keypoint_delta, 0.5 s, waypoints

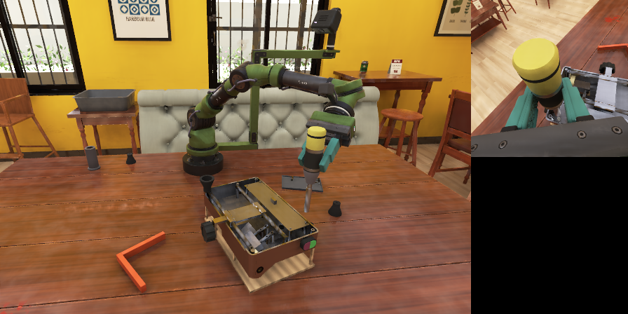R 171 259 548, -51 56 -66, -79 1 61, 37. Camera 535, 0 42 91, 100 -1 0

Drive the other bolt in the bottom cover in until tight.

R501499500492498506508498494
